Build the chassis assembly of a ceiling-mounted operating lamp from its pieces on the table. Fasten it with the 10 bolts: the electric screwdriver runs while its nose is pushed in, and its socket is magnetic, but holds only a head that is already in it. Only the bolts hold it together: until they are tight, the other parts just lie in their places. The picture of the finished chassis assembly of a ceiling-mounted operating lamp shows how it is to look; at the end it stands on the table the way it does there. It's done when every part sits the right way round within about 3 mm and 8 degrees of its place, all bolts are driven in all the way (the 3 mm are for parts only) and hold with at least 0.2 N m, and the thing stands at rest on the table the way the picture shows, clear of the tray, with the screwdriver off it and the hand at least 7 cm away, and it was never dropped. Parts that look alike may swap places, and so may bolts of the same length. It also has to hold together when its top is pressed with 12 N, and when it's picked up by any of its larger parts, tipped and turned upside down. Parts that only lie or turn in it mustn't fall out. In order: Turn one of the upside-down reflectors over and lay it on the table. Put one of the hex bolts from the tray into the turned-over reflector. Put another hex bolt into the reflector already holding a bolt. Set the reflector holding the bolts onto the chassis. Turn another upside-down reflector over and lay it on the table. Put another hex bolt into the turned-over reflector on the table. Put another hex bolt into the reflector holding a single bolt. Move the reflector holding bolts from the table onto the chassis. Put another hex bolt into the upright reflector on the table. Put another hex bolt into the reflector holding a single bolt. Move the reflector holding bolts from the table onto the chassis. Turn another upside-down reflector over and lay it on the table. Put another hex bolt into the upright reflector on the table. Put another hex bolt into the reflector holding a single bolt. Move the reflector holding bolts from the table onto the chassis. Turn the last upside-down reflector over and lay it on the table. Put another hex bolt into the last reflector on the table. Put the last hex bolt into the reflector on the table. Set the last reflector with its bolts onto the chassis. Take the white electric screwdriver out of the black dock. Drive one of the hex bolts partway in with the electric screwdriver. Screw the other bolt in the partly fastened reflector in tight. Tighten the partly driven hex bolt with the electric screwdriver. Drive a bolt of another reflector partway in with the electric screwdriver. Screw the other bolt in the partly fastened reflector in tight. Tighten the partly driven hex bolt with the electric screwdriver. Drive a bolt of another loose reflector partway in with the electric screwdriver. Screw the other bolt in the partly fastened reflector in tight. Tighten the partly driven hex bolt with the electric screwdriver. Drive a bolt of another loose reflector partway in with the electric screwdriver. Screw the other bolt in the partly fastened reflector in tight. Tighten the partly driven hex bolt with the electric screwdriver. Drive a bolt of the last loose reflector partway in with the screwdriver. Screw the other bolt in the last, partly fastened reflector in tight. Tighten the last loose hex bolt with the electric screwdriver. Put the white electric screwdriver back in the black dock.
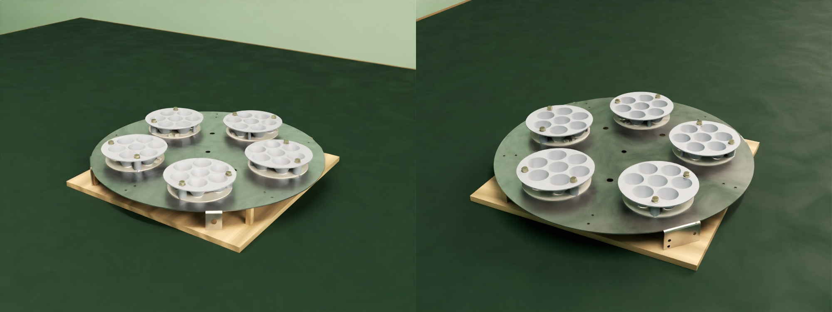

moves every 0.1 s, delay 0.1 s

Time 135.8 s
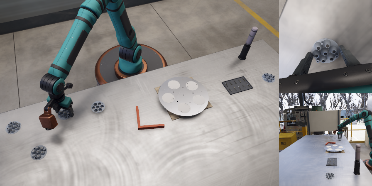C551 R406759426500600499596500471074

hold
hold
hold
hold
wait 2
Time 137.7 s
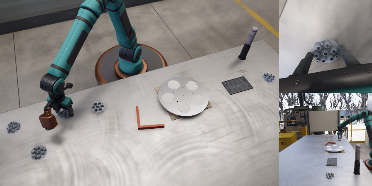C551 R406759426500600499596500471074

hold
hold
hold
hold
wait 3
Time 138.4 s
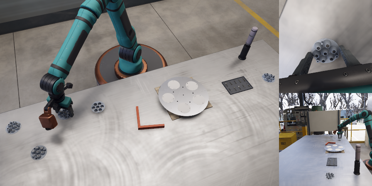C551 R406759426500600499596500471074

hold
hold
hold
hold
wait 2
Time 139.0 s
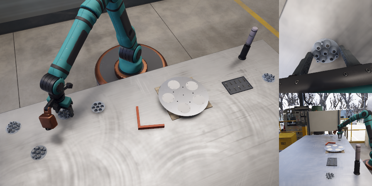C551 R406759426500600499596500471074

hold
hold
hold
hold
hold
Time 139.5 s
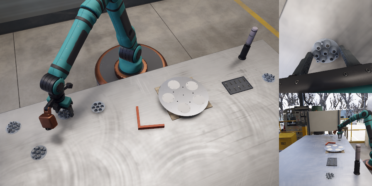C551 R406759426500600499596500471074

hold
hold
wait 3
R501499502
R501489501
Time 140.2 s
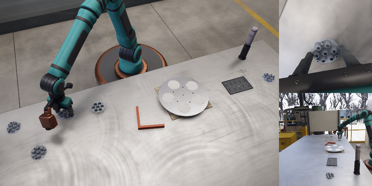C551 R406759426500600499596500471074

R505478500500501500500
R511468498500503500500
R524471496500507500500
R537480494500511500500
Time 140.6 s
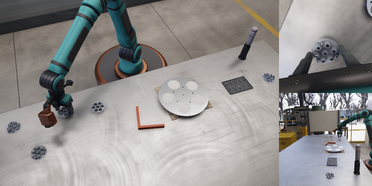C551 R409750425500600499594500467074

R549489492500514500500
R553493491500515500500
R555496490500516500500
R554497490500516500500
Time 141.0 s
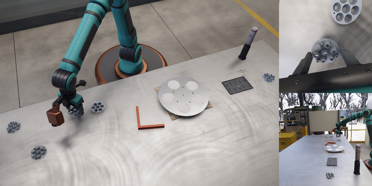C551 R427748422500600499587500451074

R554497490499516500500
R554497490499516499500
R554497490500516499500
R554497491500516499500
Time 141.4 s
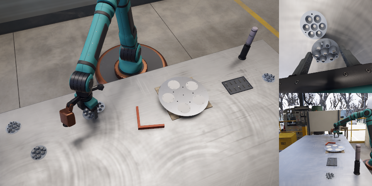C551 R444747419500600499577499436074

R554498491500516500500
R554498491500516500500
R554498490500516500500
R553497490500516499500
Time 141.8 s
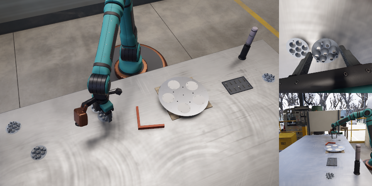C551 R466747415499600499560500420074

R554497490500515499500
R554497491500515499500
R555498490500516500500
R554498490500516500500
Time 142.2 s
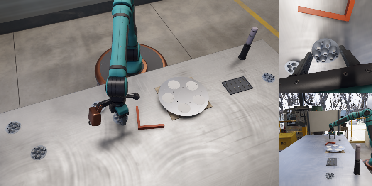C551 R485746411500600499543500410074

R554498491500516500500
R553497492500516499500
R552497492500515499500
R551497491500515499500
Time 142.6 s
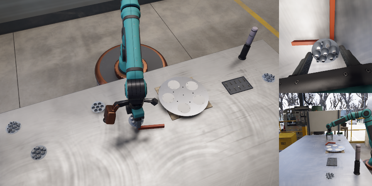C551 R504746408500600499524499403074

R544501492500513500500
R534506494500510500500
R522510496500506499500
R511511498
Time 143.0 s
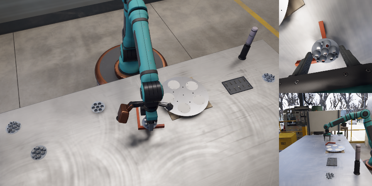C551 R518748405499600500511500401074

R504507500
R500503501
R499500501499500500500
hold
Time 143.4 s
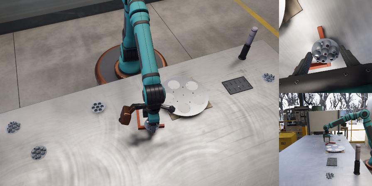C551 R519750405500600499511499401074

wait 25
R500499501500500500508
R500500501
R499502501
R499505501
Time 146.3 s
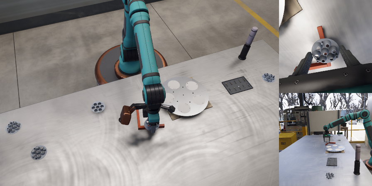C551 R519750405500600499511499401075

R498508502
R499508502
R499506501
R500504501500500497500
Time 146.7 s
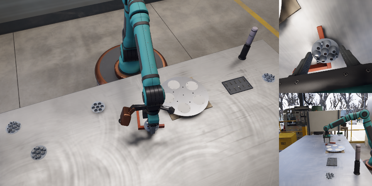C551 R518753406500600499511499401075

R500503501501500494500
R500502501501500489500
R500502501502500485500
R500502501502500482500
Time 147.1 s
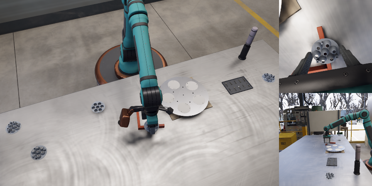C551 R519754406509600500511499401075

R500501501502500481500
R500501501502501480500
R500500501502501480500
R499500500501500481500
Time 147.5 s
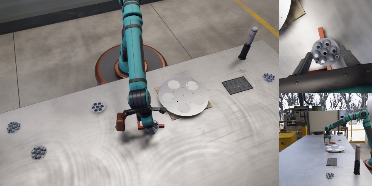C551 R519755406532595503510500400075

R500499500501500483500
R500499500501500486500
R500498501501500491500
R499491501
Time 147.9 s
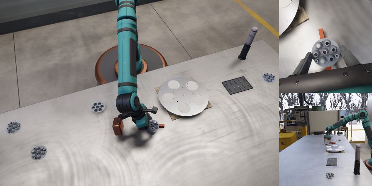C551 R519755405550586504510499400075

R499481499500500501500
R496479494499500507500
R493485488498500513500
R491493483498500518500
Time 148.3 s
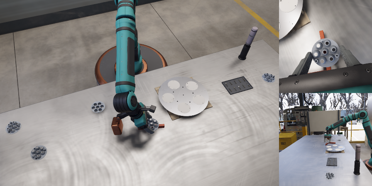C551 R518749404548588504510499400075

R490496481498500521500
R489496480498500522500
R489495480498500522500
R488495480498500522500
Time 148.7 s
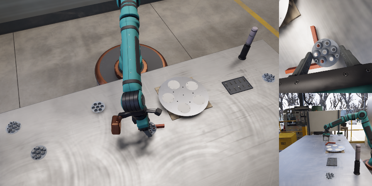C551 R514748397524597502510499401075

R488495481498500522500
R488494482497500522500
R489496482497500522500
R489497482497500522500
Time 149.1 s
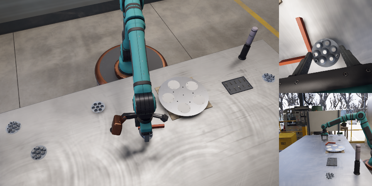C551 R510747390498600499510499401075

R490498483498500523500
R490499484498500523500
R491501485498500522500
R491501485498500522500
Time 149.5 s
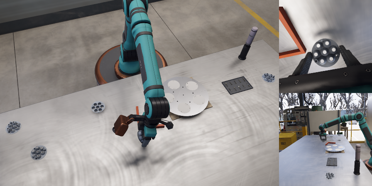C551 R507746384470595496510499401075

R491501486498500522500
R492501486498500522500
R492500486498500522500
R492500486498500522500
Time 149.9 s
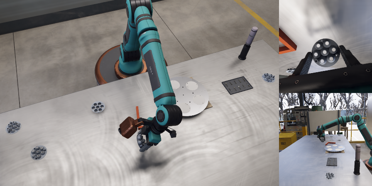C551 R504747378446584494510500401075

R492500486497499522500
R492500486497499522500
R492499486498500522500
R493499487498500521500
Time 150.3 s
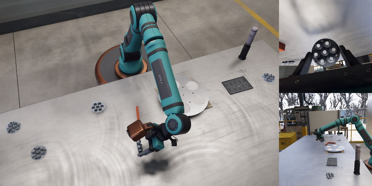C551 R502748374428569492511499401075

R494499489498500519500
R496502492498500515500
R497506495499500510500
R499507497
